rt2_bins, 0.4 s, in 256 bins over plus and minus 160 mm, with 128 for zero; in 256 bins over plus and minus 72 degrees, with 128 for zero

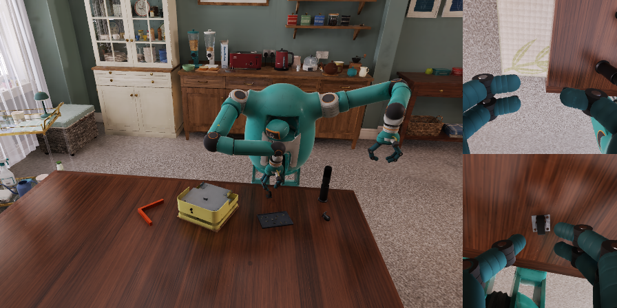R 288 -39 75, -16 -6 -99, 32 -95 0, 29, tips 0 -24 145, 12 23 147, -12 23 147. L 330 440 275, 0 0 -100, 0 -100 0, 36, tips 0 28 130, 12 -26 131, -12 -26 130. Base. Camera 1596 -115 922, -89 -9 -46, -10 99 1

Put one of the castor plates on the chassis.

0 125 126 106 128 128 128 196 128 128 128 128 128 128 128 128 128 128 128 128 128 128 128 181 128 128 128 128 128 128 128 128 128 128 128 128
